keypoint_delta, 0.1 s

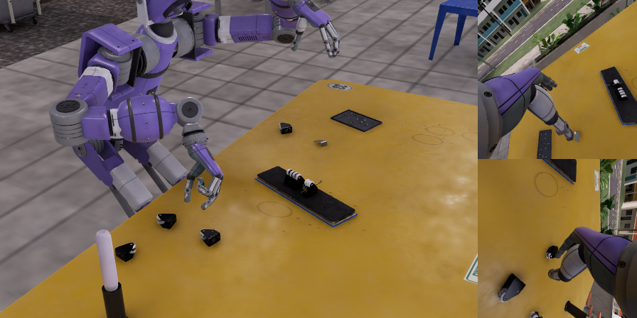R -131 822 1299, -42 78 -47, 90 30 -31, 17, tips 15 24 125, 15 70 125, 6 43 74, -10 41 66. L 191 564 1668, 0 100 0, -84 0 54, 96, tips 15 12 123, 21 -106 124, 4 -106 125, -13 -107 122. Base. Camera 905, -2 48 88, 100 3 0

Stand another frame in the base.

R457507481495493494501489483t500500500i500500500m500500500r500500500 L500500500
